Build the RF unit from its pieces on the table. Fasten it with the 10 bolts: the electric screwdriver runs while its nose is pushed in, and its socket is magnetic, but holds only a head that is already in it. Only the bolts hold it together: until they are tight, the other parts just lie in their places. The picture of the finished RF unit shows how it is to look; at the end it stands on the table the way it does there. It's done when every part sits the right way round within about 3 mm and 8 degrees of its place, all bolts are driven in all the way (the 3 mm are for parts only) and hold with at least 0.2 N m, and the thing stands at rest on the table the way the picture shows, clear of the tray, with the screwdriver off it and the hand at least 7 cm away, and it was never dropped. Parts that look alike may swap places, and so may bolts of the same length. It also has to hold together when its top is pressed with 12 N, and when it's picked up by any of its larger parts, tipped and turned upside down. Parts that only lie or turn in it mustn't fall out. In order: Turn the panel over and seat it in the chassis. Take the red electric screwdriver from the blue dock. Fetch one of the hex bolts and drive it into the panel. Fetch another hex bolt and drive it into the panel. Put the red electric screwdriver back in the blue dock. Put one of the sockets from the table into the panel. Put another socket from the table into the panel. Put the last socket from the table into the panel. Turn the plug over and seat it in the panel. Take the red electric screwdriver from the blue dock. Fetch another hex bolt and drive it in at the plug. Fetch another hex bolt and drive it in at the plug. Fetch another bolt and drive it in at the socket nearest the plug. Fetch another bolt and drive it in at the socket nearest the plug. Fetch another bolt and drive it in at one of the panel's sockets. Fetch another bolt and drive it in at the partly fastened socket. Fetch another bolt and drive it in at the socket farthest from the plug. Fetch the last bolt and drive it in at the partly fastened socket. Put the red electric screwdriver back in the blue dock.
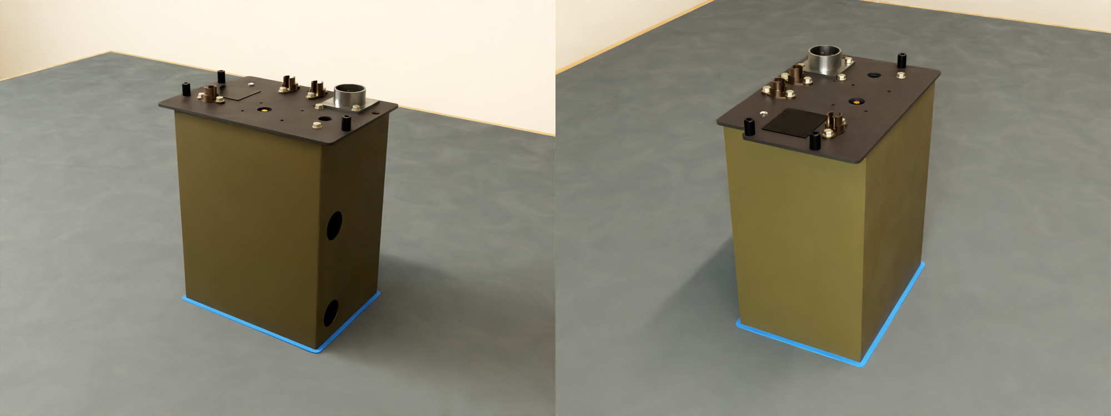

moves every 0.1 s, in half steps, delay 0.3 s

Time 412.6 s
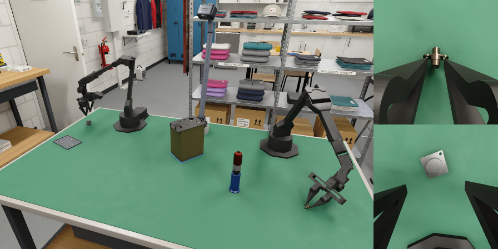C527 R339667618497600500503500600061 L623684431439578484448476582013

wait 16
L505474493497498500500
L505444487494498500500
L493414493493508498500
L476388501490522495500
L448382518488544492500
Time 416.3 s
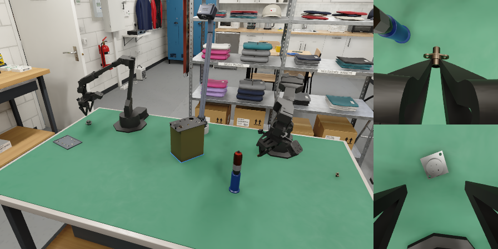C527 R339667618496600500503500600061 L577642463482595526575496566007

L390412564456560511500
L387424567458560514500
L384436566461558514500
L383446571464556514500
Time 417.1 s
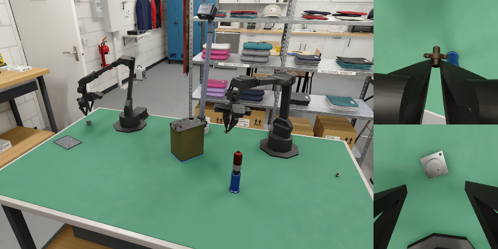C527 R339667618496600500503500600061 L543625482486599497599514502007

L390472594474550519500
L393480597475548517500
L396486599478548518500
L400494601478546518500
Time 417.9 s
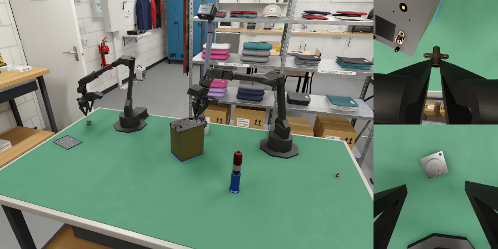C527 R339667618496600500503500600061 L510623511468594484582519446007

L446506574488528511500
L460508557491522511500
L473510536494516508500
L485508516
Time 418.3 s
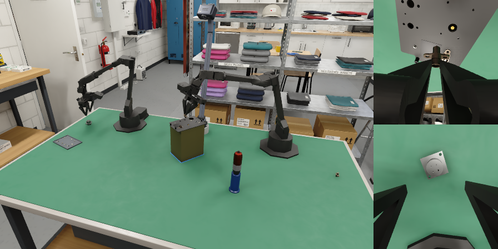C527 R339667618496600500503500600061 L498627526461591484568517428007

L494512500498502504500
L497506494
hold
hold
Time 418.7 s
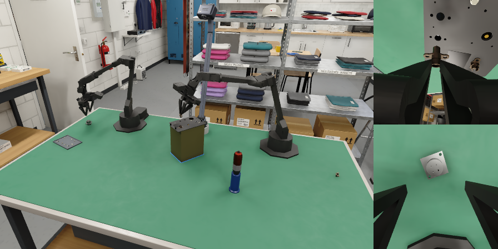C527 R339667618496600500503500600061 L493631533457589486560516422007

hold
hold
hold
hold
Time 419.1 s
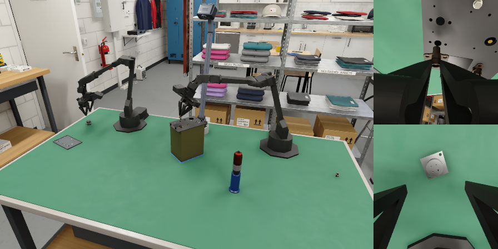C527 R339667618496600500503500600061 L493633533457589486560516421007

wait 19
L497486494
L495484494
L497488494
L500490494
L500488494
L502490496
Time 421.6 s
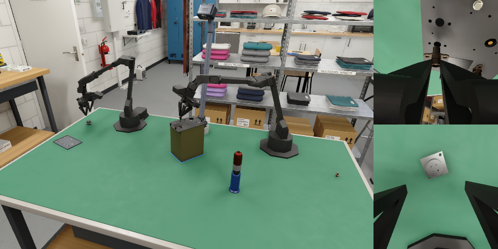C527 R339667618496600500503500600061 L493634533457589486560516422007

L500488494
hold
L499482493
L495482491
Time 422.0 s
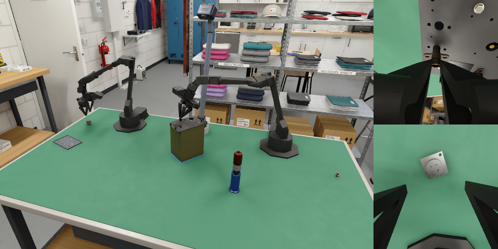C527 R339667618496600500503500600061 L493636533457589486560516421007

L493482490
hold
L493482487
L493482487
L496482487
L500484492
L502484496
L503484500
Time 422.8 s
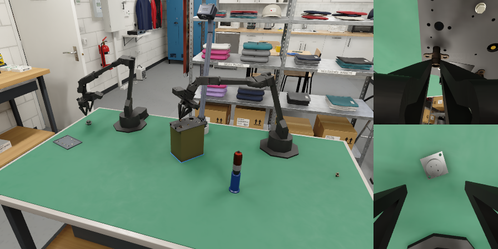C527 R339667618496600500503500600061 L492636532457589486560516422007

hold
hold
L503480500
hold
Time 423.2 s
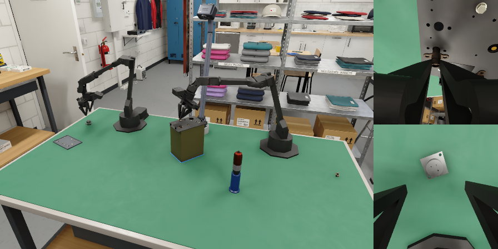C527 R339667618496600500503500600061 L492637532457589486560516422007

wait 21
L503474500497500508500
L503466500492500512500
L504462502487500515500
L504464502485500516500
L504464502482500516500
L503464503482500516500
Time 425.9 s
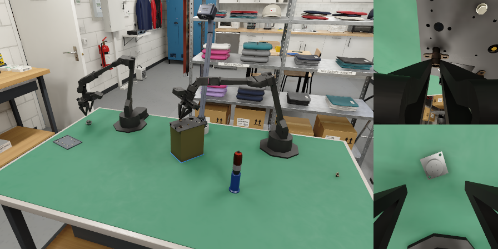C527 R339667618496600500503500600061 L492637532456588484560516421007

L503466503482502516500
L503466503484502515500
L503466503484502515500
L504466504484500515500
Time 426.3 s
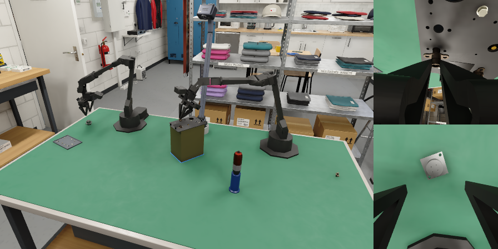C527 R339667618496600500503500600061 L493637533452585476560511420007

L503470503487500515500
L503472503490500512500
L503472503
L503468503495502510500
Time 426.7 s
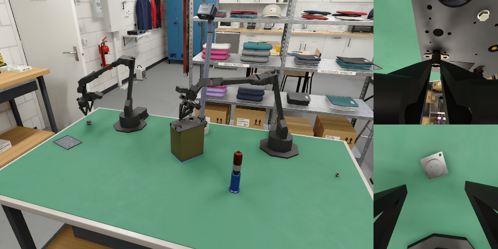C527 R339667618496600500503500600061 L493637533449581470559507420007

hold
hold
hold
hold
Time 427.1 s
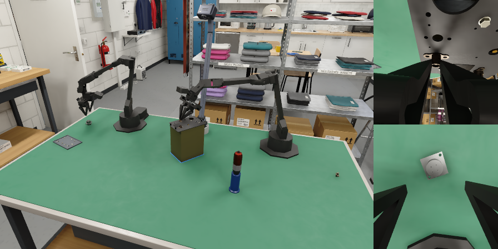C527 R339667618496600500503500600061 L493638533448579467559505419007

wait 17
L501464504500500508515
L501464504500500508510
hold
hold
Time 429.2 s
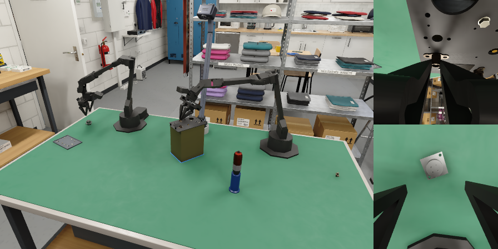C527 R339667618496600500503500600061 L493638533448579467559504419007

L501466504
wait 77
L500464503
L504448504
L507424505501502510500
L527416488503498506500
L551416464508492500500
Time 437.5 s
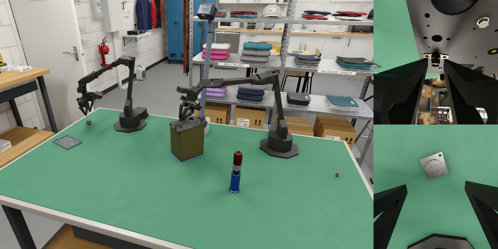C527 R339667618496600500503500600061 L493638533448578466559504419017

L579432438512484495500
L599448416516478491500
L615466412519476485500
L622474420520476484500
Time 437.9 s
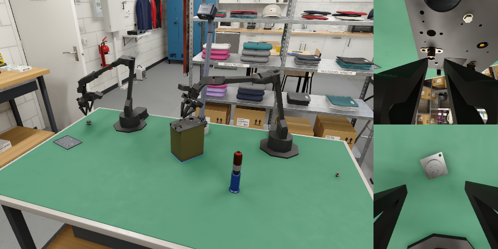C527 R339667618496600500503500600061 L497634533450580467559504419017

L624482428522478482500
L626488432520478484500
L626494435520478484500
L627500437520478484540
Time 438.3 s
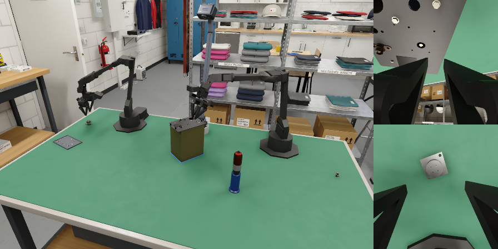C527 R339667618496600500503500600061 L512631520462587470569505427017

L628504438520478484540
L630506440520478484539
L629510443522476485500
L629514445522476485500
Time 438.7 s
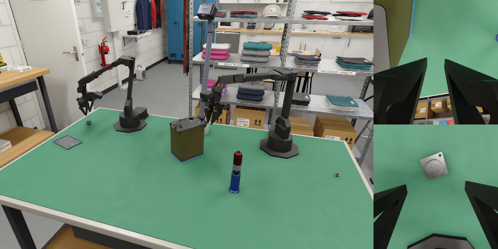C527 R339667618496600500503500600061 L531633510476594477577504437023

L629518448522474485500
L629520451522474485500
L628522455520472487500
L626524459522472488500
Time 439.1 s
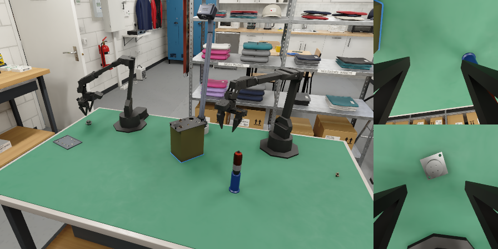C527 R339667618496600500503500600061 L551637500489599486585502447059

L626526462520470489500
L626528462519470491500
L627532464519468494500
L629536465519466494500
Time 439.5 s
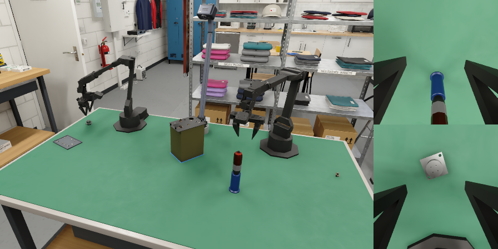C527 R339667618496600500503500600061 L571642492500600498591499460062

L629536468517464495500
L628536471516464496500
L627536478516464499500
L628538482514462501500
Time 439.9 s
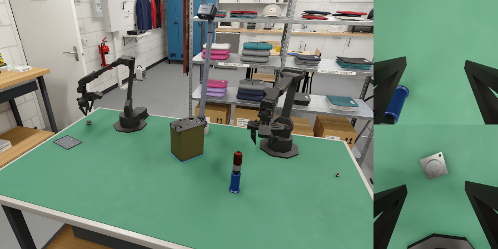C527 R339667618496600500503500600061 L590649486506599511597497475062

L629538486510460502500
L632540489507458502500
L631538491501458501500
L632538492499456501500
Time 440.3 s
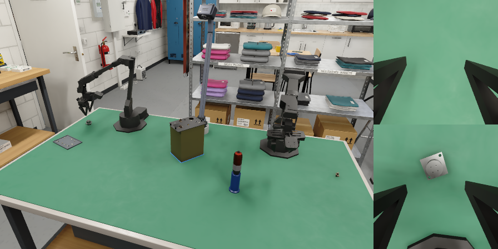C527 R339667618496600500503500600061 L610655482504598520600497494062

L632536495493456501500
L635532495489456500500
L633528496483454499500
L632524495480454496500
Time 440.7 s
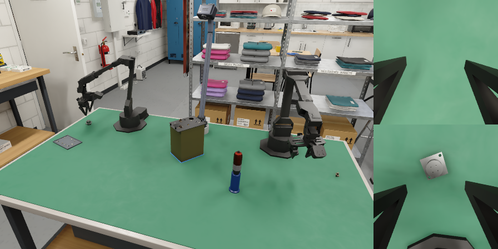C527 R339667618496600500503500600061 L631661480498597523599498517062

L623520497479458495500
L613516501479462492500
L597512505482468492500
L583508510485472492500
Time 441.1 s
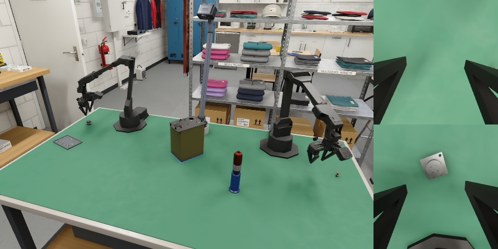C527 R339667618496600500503500600061 L651666480493599515591500541062

L568506511486478494500
L553502510489482494500
L537500507
hold
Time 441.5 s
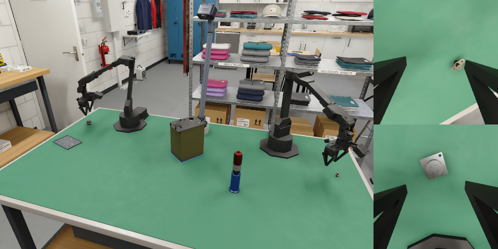C527 R339667618496600500503500600061 L668669480495600505582501558062

L510498502
hold
hold
hold
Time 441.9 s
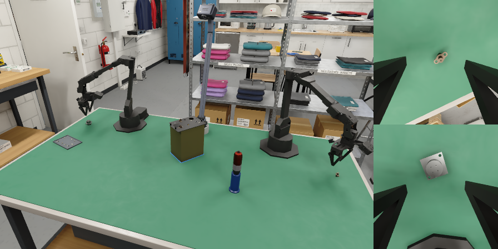C527 R339667618496600500503500600061 L674669482497600500577502564062

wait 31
L504496499
hold
hold
hold
hold
L506496497499494501460
L507494493501486507460
L510494490505472514462
L515496489510460523500
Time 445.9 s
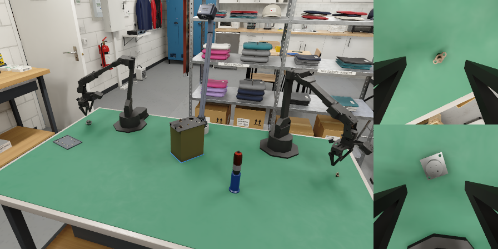C527 R339667618496600500503500600061 L674670482497600500577502564061

L516500488514450530500
L516504488518442537500
L515506486523440542500
L516504485522440545500
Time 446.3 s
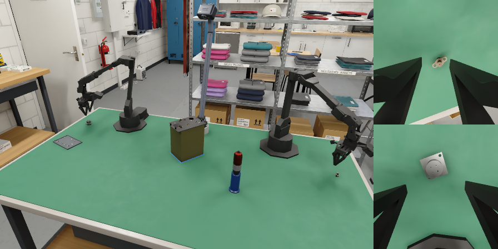C527 R339667618496600500503500600061 L674671482488599505567505574025

L519502485521444543500
L520498484520448539500
L522498485517454536500
L520498487516462532500
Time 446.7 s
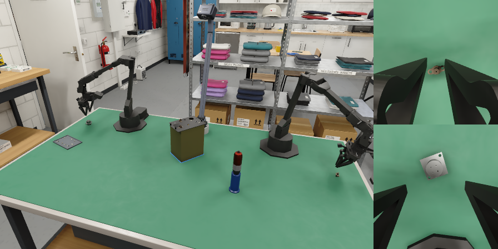C527 R339667618496600500503500600061 L675673481462592510538506592019

L519504488512472524500
L512514492506482516500
L507518493
L506512495
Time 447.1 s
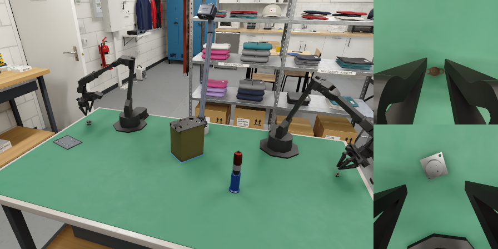C527 R339667618496600500503500600061 L677675480442581509514500599019

hold
L506496497497498500500
hold
hold
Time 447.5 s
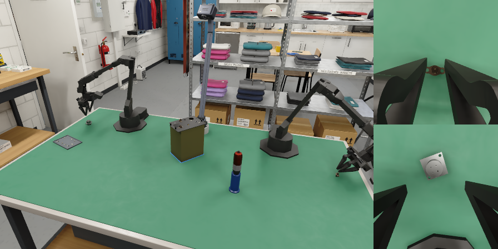C527 R339667618496600500503500600061 L678678479437578508510497600019

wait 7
L506494497
L507500496
L509508495499500499500
L512512495
L513512493
